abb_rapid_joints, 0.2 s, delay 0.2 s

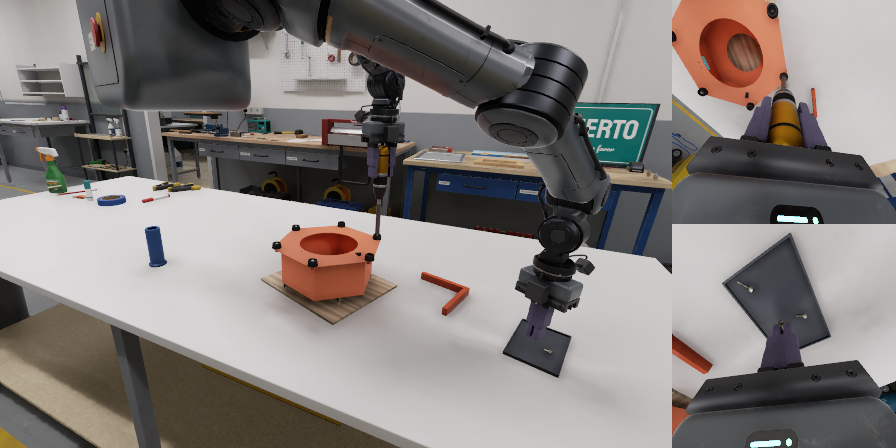R joints 60 44 -91 49 -63 -1 -76, 502 -464 801, -5 1 -100, -16 -99 0, 3. L joints 113 -6 -124 88 -53 25 81, 461 -59 1058, 0 -1 -100, 97 -26 0, 35. Torso joints 519. Base. Camera -178 -644 1221, 61 72 -33, 77 -64 2
T_ROB_R: MoveAbsJ [60.4,44.0,-90.8,48.7,-62.7,-1.2,-76.5], vmax, fine, tool0;
T_ROB_R: g_MoveTo 2.6;
T_ROB_L: MoveAbsJ [113.5,-6.5,-124.4,88.0,-53.1,24.6,80.5], vmax, fine, tool0;
T_ROB_L: g_MoveTo 35.5;
Set_torso [519.2];
Set_base [0.0,0.0,0.0];

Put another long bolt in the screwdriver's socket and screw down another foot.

T_ROB_R: g_MoveTo 0.2;
T_ROB_L: MoveAbsJ [113.3,-7.1,-124.4,87.7,-53.4,24.4,80.8], vmax, fine, tool0;
T_ROB_L: g_MoveTo 0.0;
Set_base [0.1,-0.1,0.0];
